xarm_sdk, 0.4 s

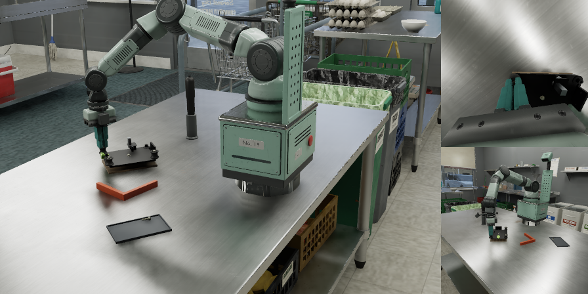R 571 77 66, 0 0 -100, -48 -88 0, 7. Camera -629 1469 713, 44 -83 -35, -88 -47 -2
arm.set_servo_cartesian([571.2, 77.0, 65.8, -180.0, 0.2, -28.8])
arm.set_gripper_position(66)

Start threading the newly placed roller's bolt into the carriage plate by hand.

arm.set_servo_cartesian([571.0, 76.8, 64.9, -179.9, -0.1, -79.4])
arm.set_gripper_position(54)
